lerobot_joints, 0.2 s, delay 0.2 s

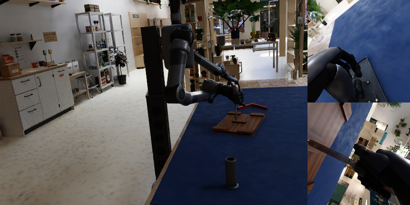R joints -15 30 -57 113 -71 -88 19, 359 -209 146, 28 -91 -30, 95 31 -3, 0, tips 66 96 78, 24 35 81, 6 30 71, -12 27 65. L joints -7 77 -33 92 51 -16 28, 462 526 31, -1 -1 -100, -100 -1 1, 0, tips 17 -37 108, 25 -56 109, 6 -44 75, -13 -41 67. Torso joints 728. Base. Camera 38 -1691 576, -10 96 -25, 99 7 -11
{"right_j1.pos": -15.0, "right_j2.pos": 30.3, "right_j3.pos": -57.1, "right_j4.pos": 113.4, "right_j5.pos": -71.3, "right_j6.pos": -88.4, "right_j7.pos": 19.5, "right_grip.pos": 0, "right_thumb_x.pos": 66.2, "right_thumb_y.pos": 96.1, "right_thumb_z.pos": 78.3, "right_index_x.pos": 23.6, "right_index_y.pos": 35.3, "right_index_z.pos": 80.6, "right_middle_x.pos": 5.6, "right_middle_y.pos": 29.9, "right_middle_z.pos": 70.7, "right_ring_x.pos": -11.9, "right_ring_y.pos": 27.0, "right_ring_z.pos": 65.4, "left_j1.pos": -6.8, "left_j2.pos": 76.6, "left_j3.pos": -33.3, "left_j4.pos": 91.5, "left_j5.pos": 50.9, "left_j6.pos": -16.4, "left_j7.pos": 28.1, "left_grip.pos": 0, "left_thumb_x.pos": 17.1, "left_thumb_y.pos": -36.6, "left_thumb_z.pos": 107.5, "left_index_x.pos": 24.8, "left_index_y.pos": -56.3, "left_index_z.pos": 109.1, "left_middle_x.pos": 5.6, "left_middle_y.pos": -44.0, "left_middle_z.pos": 75.0, "left_ring_x.pos": -13.1, "left_ring_y.pos": -40.5, "left_ring_z.pos": 66.8, "t1.pos": 728.2, "forward.pos": 0.0, "left.pos": 0.0, "turn_left.pos": 0.0}

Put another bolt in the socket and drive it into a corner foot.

{"right_j1.pos": -15.0, "right_j2.pos": 30.2, "right_j3.pos": -57.1, "right_j4.pos": 112.8, "right_j5.pos": -71.1, "right_j6.pos": -88.1, "right_j7.pos": 19.9, "right_grip.pos": 0, "right_thumb_x.pos": 67.2, "right_thumb_y.pos": 95.3, "right_thumb_z.pos": 79.1, "right_index_x.pos": 23.6, "right_index_y.pos": 34.7, "right_index_z.pos": 73.8, "right_middle_x.pos": 5.6, "right_middle_y.pos": 32.8, "right_middle_z.pos": 63.7, "right_ring_x.pos": -12.0, "right_ring_y.pos": 30.3, "right_ring_z.pos": 58.9, "left_j1.pos": -6.7, "left_j2.pos": 76.6, "left_j3.pos": -33.4, "left_j4.pos": 91.5, "left_j5.pos": 51.1, "left_j6.pos": -16.3, "left_j7.pos": 28.0, "left_grip.pos": 0, "left_thumb_x.pos": 17.0, "left_thumb_y.pos": -36.1, "left_thumb_z.pos": 107.8, "left_index_x.pos": 24.5, "left_index_y.pos": -55.7, "left_index_z.pos": 109.3, "left_middle_x.pos": 5.6, "left_middle_y.pos": -44.1, "left_middle_z.pos": 75.1, "left_ring_x.pos": -13.2, "left_ring_y.pos": -40.5, "left_ring_z.pos": 66.9, "t1.pos": 727.9, "forward.pos": 0.0, "left.pos": 0.0, "turn_left.pos": 0.0}
